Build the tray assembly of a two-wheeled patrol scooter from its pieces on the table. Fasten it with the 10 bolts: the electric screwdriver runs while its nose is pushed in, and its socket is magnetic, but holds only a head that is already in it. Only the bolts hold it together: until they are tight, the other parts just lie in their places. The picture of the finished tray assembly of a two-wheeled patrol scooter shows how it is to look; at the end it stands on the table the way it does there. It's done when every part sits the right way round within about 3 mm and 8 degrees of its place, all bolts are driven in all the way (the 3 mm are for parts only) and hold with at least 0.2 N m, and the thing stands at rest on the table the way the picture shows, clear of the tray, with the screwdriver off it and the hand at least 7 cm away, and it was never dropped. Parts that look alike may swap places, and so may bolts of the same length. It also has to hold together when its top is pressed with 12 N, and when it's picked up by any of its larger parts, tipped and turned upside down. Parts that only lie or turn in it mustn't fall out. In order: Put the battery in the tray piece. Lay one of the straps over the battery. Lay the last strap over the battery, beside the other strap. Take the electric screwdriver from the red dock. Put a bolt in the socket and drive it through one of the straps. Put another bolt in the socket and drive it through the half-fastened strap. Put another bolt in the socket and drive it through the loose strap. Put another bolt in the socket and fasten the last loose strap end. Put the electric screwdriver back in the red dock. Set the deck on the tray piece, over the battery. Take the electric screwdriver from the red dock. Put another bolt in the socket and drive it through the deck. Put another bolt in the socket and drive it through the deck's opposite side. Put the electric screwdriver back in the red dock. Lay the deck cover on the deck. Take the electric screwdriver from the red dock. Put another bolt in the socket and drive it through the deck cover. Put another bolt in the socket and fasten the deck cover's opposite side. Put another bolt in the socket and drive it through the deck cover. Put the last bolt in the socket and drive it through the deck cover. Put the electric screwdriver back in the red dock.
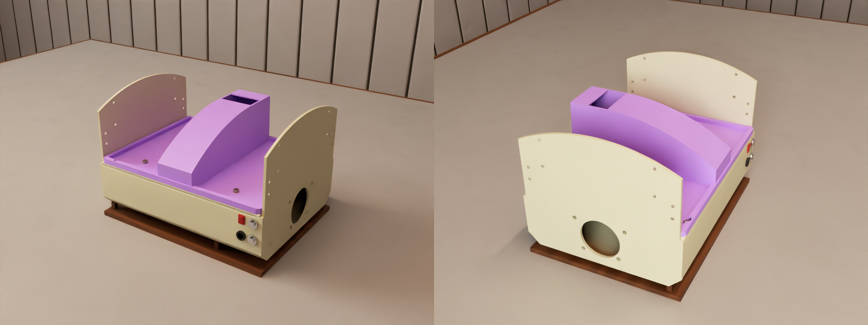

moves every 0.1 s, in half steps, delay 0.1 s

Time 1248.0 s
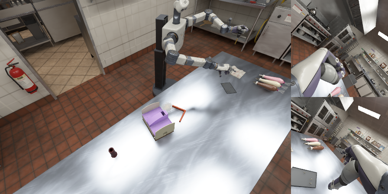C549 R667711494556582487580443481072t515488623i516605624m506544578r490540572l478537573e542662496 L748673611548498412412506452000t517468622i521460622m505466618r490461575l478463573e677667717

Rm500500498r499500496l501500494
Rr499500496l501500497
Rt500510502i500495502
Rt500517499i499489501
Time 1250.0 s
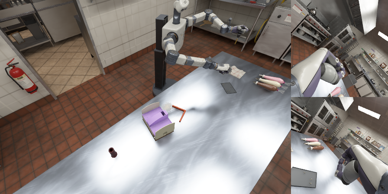C549 R667711494556582487580443481000t518538602i520551602m506544571r490540564l479539557e542662496 L748673611548498412412505452000t517468622i521460622m505466618r490461575l478463573e677667717

Rr500500502l500500502
Rt499494504
Rm500500501r500501501l500500501
Rm500500501
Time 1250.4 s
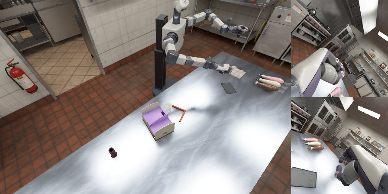C549 R667711494556582487580443481003t517534606i518560608m506544574r490540565l479539559e542662496 L748673611548498412412505452000t517468622i521460622m505466618r490461575l478463573e677667717

Rr500500501
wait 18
R503506499501502503500
R507514499502506505500
R515528501506510511500e531498499
R521544497508514517500
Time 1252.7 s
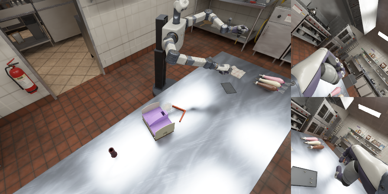C549 R668712494554583487581444480004t517533606i518560608m506544574r490540566l479539560e544662496 L747673611548498412412506452000t517468622i521460622m505466618r490461575l478463573e677667717

R530560497511518523500e567496503
R539572496513522528500e583504506
R544582496514524531500e598510513
R546586495515526534500e603516520
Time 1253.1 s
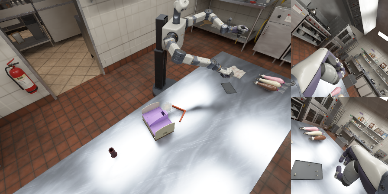C549 R674725493538592488585460465004t517533606i518560608m506544574r490540566l479539560e557662497 L747673611548498412413506452000t517468622i521460622m505466618r490461575l478463573e677667716

R547586493516526532500
R545582494515524529500e602530532
R537578496512522526500
R529570498509518522500
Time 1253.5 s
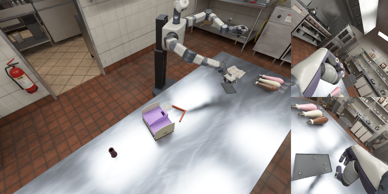C549 R683744492513599495583486446004t517533606i518560608m506544574r490540566l479539560e580666502 L748673611548498412413505452000t517468622i521460622m505466618r490461575l478463573e677667716

R519556498506512516500
R512544499503508508500
R504530500501504503500
R502518501
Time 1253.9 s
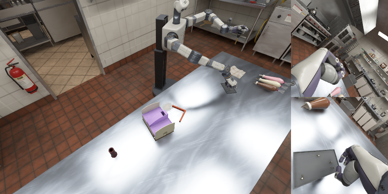C549 R687758492500600500578500437004t517533606i518560608m506544574r490540566l479539560e592674508 L748673611548498412413505452000t517468622i521460622m505466618r490461575l478463573e677667717

R500508500500500500500
hold
hold
R498500499
hold
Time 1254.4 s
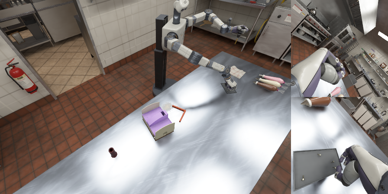C549 R687760492500600500578500437004t517533606i518560608m506544574r490540566l479539560e593676509 L748673611548498412412505452000t517468622i521460622m505466618r490461575l478463573e677667717

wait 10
R500500500
R500504500
R499512502
R498520504
R500526504
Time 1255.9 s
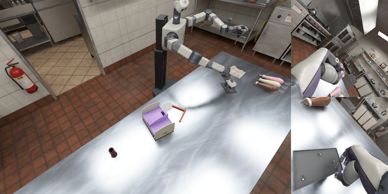C549 R687761492500600500578500437004t517533606i518560608m506544574r490540566l479539560e593676509 L748673611548498412412505452000t517468622i521460622m505466618r490461575l478463573e677667717

R501526503
R501522503
R499516502
R500510500
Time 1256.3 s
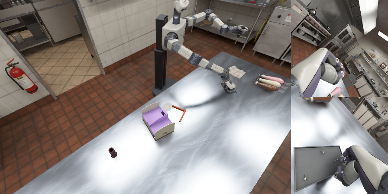C549 R687767493500600500578500437004t517533606i518560608m506544574r490540566l479539560e594680510 L748673611548498412412505452000t517468622i521460622m505466618r490461575l478463573e677667717

R498506499
R498504499
hold
hold
hold
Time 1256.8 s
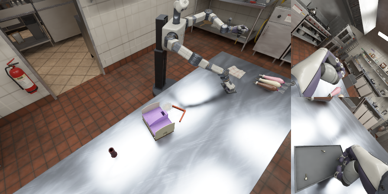C549 R687768493500600500578500437004t518533606i518561608m506544574r490540566l479539560e595681511 L748673611548498412412505452000t517468622i521460622m505466618r490461575l478463573e677667717

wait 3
Rt501499500i500501500
hold
hold
Rt500504501i500496501
hold
Ri500495500
Rt500502500i501495500
Ri501495500
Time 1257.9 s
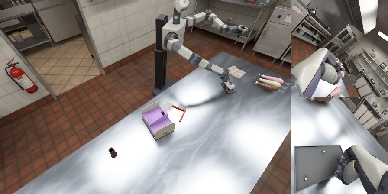C549 R687768493500600500578500437000t518537607i518557608m506544574r490540566l479539560e595681510 L748673611548498412412505452000t517468622i521460622m505466618r490461575l478463573e677667717

Rt500502500i501495500
Rt500503500i500497500
Rt500504500
R499498502t500501499i500499499m500500499r500500499 Lt505481493
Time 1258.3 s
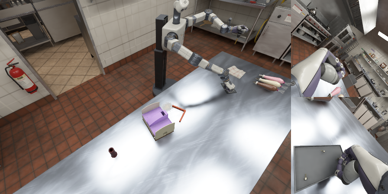C549 R687768493500600500578500437000t518539607i519552608m506544574r490540566l479539560e595681510 L747673611548498412412506452000t517468622i521460622m505466618r490461575l478463573e677667717

Rm500500498r500501498l500500498
R498504499m500500497
R498502499i500498499r500500498
R498496499m500500498r500500498l501501499
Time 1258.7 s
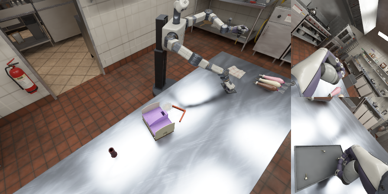C549 R687768493500600500578500437000t518539606i519552607m506544572r490541565l478539558e594681510 L748673611548498412412505452000t517468622i521460622m505466618r490461575l478463573e677667717

R500492500
R500486500
R500480500l500500499
R499476502
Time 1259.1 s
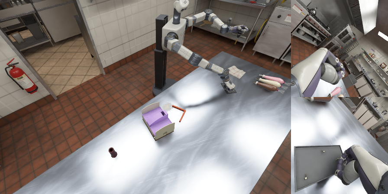C549 R687766493500600500578500437000t518539606i519552608m507544571r490541563l479540557e594679510 L748673611548498412412505452000t517468622i521460622m505466618r490461575l478463573e677667717

R499478502e497480496
R498482499 Le500500500
R500486500e498490499
R501488498
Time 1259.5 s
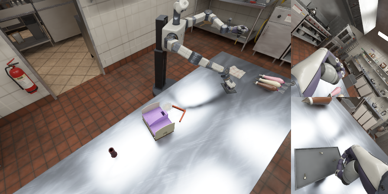C549 R687763493500600500578500437000t518539606i519552608m507544571r490541563l479540556e593676509 L748673611548498412412506452000t517468622i521460622m505466618r490461575l478463573e677668717

hold
hold
hold
hold
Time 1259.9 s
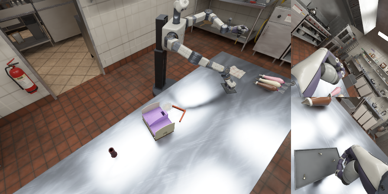C549 R687761493500600500578500437000t518539606i519552608m507544571r490541563l479540556e593676509 L748673611548498412412505452000t517468622i521460622m505466618r490461575l478463573e677668717

Lt506481493
hold
R500500500
hold
Rt499500500
Li494514491
hold
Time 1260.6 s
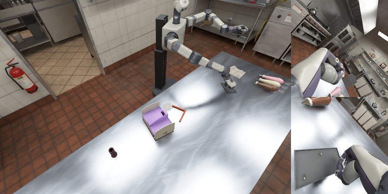C549 R687761493500600500578500437000t518539606i519552608m507544571r490541563l479540556e593676509 L748673611548498412412505452000t517468622i521460622m505466618r490461575l478463573e677668717

Rt500501500
hold
hold
Ri500498499
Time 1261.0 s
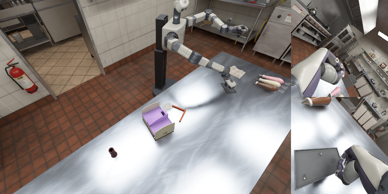C549 R687761493500600500578500437000t517539606i519552608m507544571r490541563l479540556e593676509 L748673611548498412412506452000t517468622i521460622m505466618r490461575l478463573e677668717

hold
hold
hold
hold
Li494515490
hold
hold
Li494514491
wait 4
Li494515490
hold
hold
Lt507481493
Li494514491
R499500502 L498500499
R497498507496496498500 L493502497503504499500
R494496517491490496500 L488506492504508495500i494515490e499492502
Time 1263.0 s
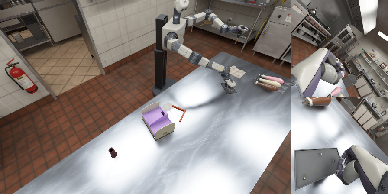C549 R687761493500600500578500437000t517539606i519552608m507544571r490541563l479540556e593676509 L748673611548498412412506452000t517468622i521460622m505466618r490461575l478463573e677668717

R492492527483482494500 L484512488509514491500e499490502
R490488540477474492500 L474518481510520487500
R488488554472468489500 L465528475512524484500
R486486562467462485500 L459528470514528480500
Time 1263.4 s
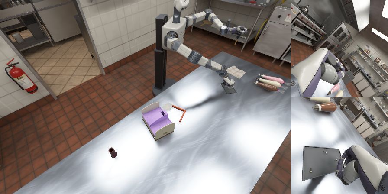C549 R686760498505599489585490448000t517539606i519551608m507544571r490541563l479540556e590673507 L743676608539500408409514462000t517468622i521460622m505466618r490461575l478463573e676667717

R486484567464458483500 L456528466516532479500
R484486567463458485500 L456530466517532477500
R482486567463458485500 L455528463516532476500
R482486567461456484500 L454530461516532476500e504514491
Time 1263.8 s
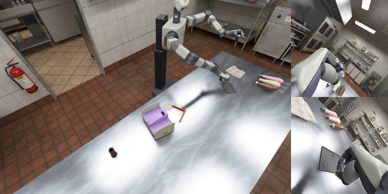C549 R683756512522592467593470480000t517539606i519551608m507544571r490541563l479540556e584675504 L733683600518505402406532485000t517468622i521460622m505466618r490461575l478463573e676672718

R482488567463456485500e482516491 L456528462517532477500
R483490565463456485500 L458528463517534477500
R485488566464458483500 L457530464517532477500
R484488567464458483500e480528495 L455534463517532477500
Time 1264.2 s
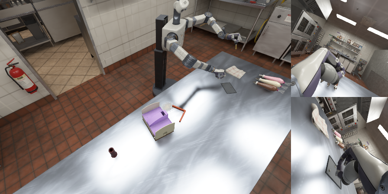C549 R680752527549574453587459526000t517539606i519551608m507544571r490541563l479540556e579680502 L722691591493517402414549515000t517468622i521460622m505466618r490461575l478463573e678677715

R481486564461456484500 L453530463516532476500
R478484560461456484500 L452530462517532477500
R477488562463458485500e480518495 L453530460517532477500
R481488564463458485500 L455526459518534475500
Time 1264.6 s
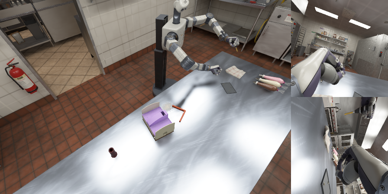C549 R677749540569556454571461559000t517539606i519551608m507544571r490541563l479540556e576683501 L712698584476529407427558537000t517468622i521460622m505466618r490461575l478463573e680676710

R483490560463458485500 L453528460518534475500
R485490559464456483500 L451528459516532476500
R487490556466458484500e492508498 L453528458516530476500
R487492551467460486500e488512497 L457526460516530476500
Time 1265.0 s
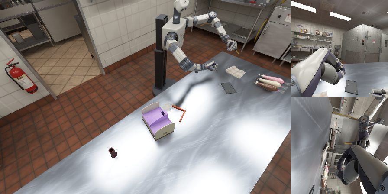C549 R674745556589532468540478589000t517539606i519551608m507544570r490541563l479540556e574686501 L700706574459546421453564561000t517468622i521460622m505466618r490461575l478463573e684667694

R487492542472466489500 L464520468514526480500
R491492533477474492500 L473516478511520485500
R495494524486482493500 L482510487507512490500
R496496518491488496500 L488506492506508492500
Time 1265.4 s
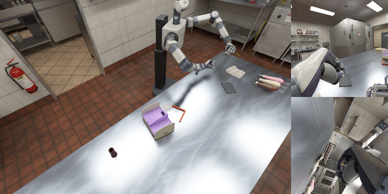C549 R672743565597520484517494598000t517539606i519551608m507544570r490541563l479540556e573686501 L693711568453558433473562573000t517468622i521460622m505466618r490461575l478463573e685664685

L495502496
hold
R500500500500500500500
L499498502499500497500
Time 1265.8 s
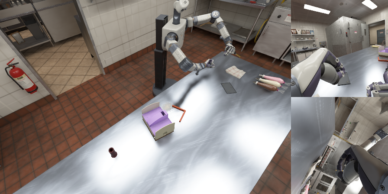C549 R672743567597519487514497599000t517539606i519551608m507544570r490541563l479540556e574686501 L692712568453560435476562575000t517468622i521460622m505466618r490461575l478463573e685663683

hold
hold
hold
L500498500i494515491
hold
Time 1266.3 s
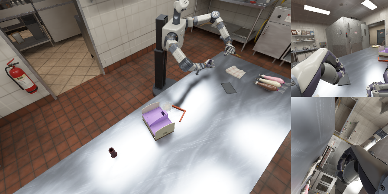C549 R672743567597519487514497599000t517539606i519551608m507544570r490541563l479540556e574686501 L692712568453560435476562574000t517468622i521460622m505466618r490461575l478463573e685663684

hold
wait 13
L495492497501498503500
L487486494503498508500
L476476489504496515500e499484497
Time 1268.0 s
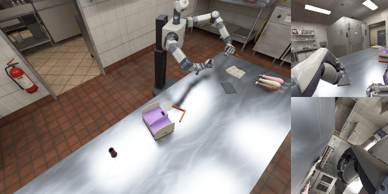C549 R672743567597519487514497599000t517539606i519551608m507544570r490541563l479540556e574686501 L691710567452558435473561575000t517468622i521460622m505466618r490461575l478463573e685663684

L463468480504494524500
L451458473504492537500
L445452467505490546500
L442448464506488554500
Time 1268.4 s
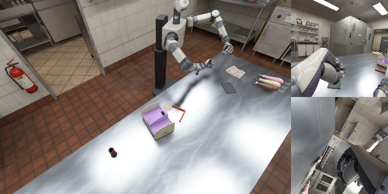C549 R672743567597519487514497599000t517539606i519551608m507544570r490541563l479540556e574685501 L682703562443548434457551574000t517468622i521460622m505466618r490461575l478463573e684661684

L442454464507486556500e503516499
L447464466506486554500
L455474468507488547500
L463482471506490545500e503558493
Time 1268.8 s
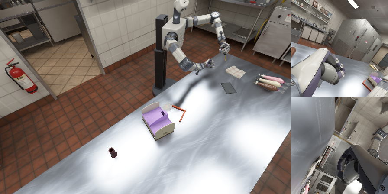C549 R672742567597519487514497599000t517539606i519551608m507544570r490541563l479540556e574685501 L670694554434525429434525570000t517468622i521460622m505466618r490461575l478463573e685665683

Re498502499 L466492473505492542500e501522478
L473502478504492537500
L481512484504492529500
L489514490503494517500
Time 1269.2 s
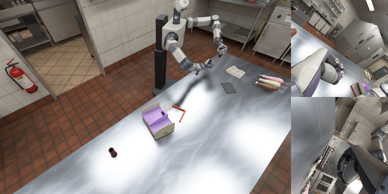C549 R672743567597519487514497599000t517539606i519551608m507544570r490541563l479540556e574686501 L663692549434507426425501567000t517468622i521460622m505466618r490461575l478463573e686671680

L496518498
L498516504501498503500
L498510504
R500498500 L499504502t506482494
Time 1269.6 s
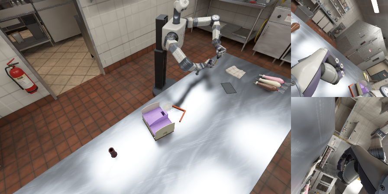C549 R672743567597519487514497599000t517539606i519551608m507544570r490541563l479540556e574685501 L662696548435503424424496565000t517468622i521460622m505466618r490461575l478463573e685671677

hold
hold
hold
Lt506481493
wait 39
L500498500503498499500
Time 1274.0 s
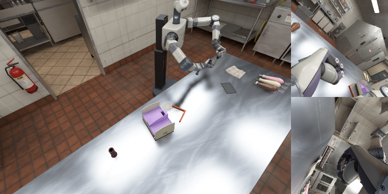C549 R672742567597519487514497599000t517539606i519551608m507544570r490541563l479540556e574685501 L662696548435503424424496565000t517468622i521460622m505466618r490461575l478463573e685671677

L500498500503494499500
L501498498501488498500
L505500498502484496500
L508500497504484497500
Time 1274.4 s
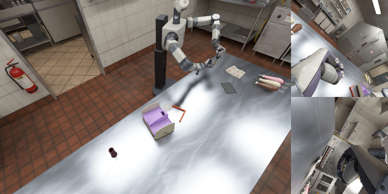C549 R672742567597519487514497599000t517539606i519551608m507544570r490541563l479540556e574685501 L662696548439504421421496561000t517468622i521460622m505466618r490461575l478463573e685667676

L505502498503488499500
hold
hold
hold
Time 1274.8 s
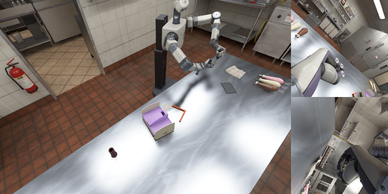C549 R672742567597519487514497599000t517539606i519551608m507544570r490541563l479540556e574685501 L664696548446505416416497554000t517468622i521460622m505466618r490461575l478463573e684662673

hold
hold
hold
hold
hold
hold
hold
Lt505481493
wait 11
L500502500
hold
L499502502
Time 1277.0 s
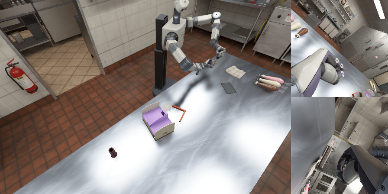C549 R672742567597519487514497599000t517539606i519551608m507544570r490541563l479540556e574685501 L664697548446505416416496554000t517468622i521460622m505466618r490461575l478463573e685662673

L499502502
L500502500
L500502500
hold
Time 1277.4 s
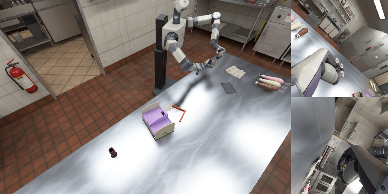C549 R672742567597519487514497599000t517539606i519551608m507544570r490541563l479540556e574685501 L664697548446505416416496554000t517468622i521460622m505466618r490461575l478463573e685663673

L499502502
hold
hold
L500500500i494515490
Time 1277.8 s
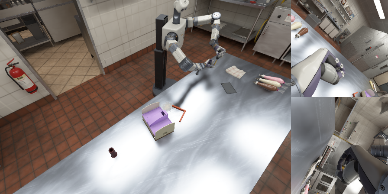C549 R672742567597519487514497599000t517539607i519551608m507544570r490541563l479540556e574685501 L664698548446505416416496554000t517468622i521460622m505466618r490461575l478463573e685663673

hold
L497500501
L497502501t506481493
hold
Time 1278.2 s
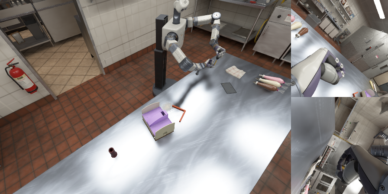C549 R672742567597519487514497599000t517538607i519551608m507544570r490541563l479540556e574685501 L663698548446505416416497554000t517468622i521460622m505466618r490461575l478463573e685663673

hold
L500500500
hold
L499502502
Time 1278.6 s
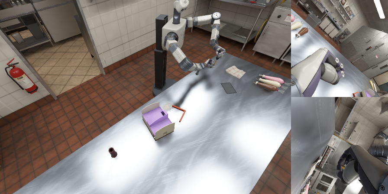C549 R672742567597519487514497599000t518538607i519551608m507544570r490541563l479540556e574685501 L663698548446505416416497554000t517468622i521460622m505466618r490461575l478463573e685663673

Rt500502499
L500498500
hold
hold
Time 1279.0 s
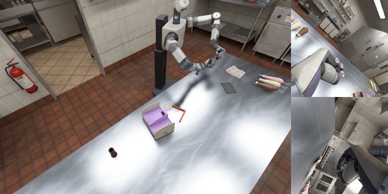C549 R672742567597519487514497599000t518538607i519551608m507544570r490541563l479540556e574685501 L663699548446505416416496554000t517468622i521460622m505466618r490461575l478463573e685663673

hold
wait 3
L500496500
L500494500
L498492499
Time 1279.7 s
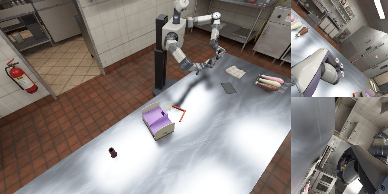C549 R672742567597519487514497599000t518538607i519551608m507544570r490541563l479540556e574685501 L663698548446505416416496554000t517468622i521460622m505466618r490461575l478463573e685663673

L498494499
L498494499
L501492498
L503490499
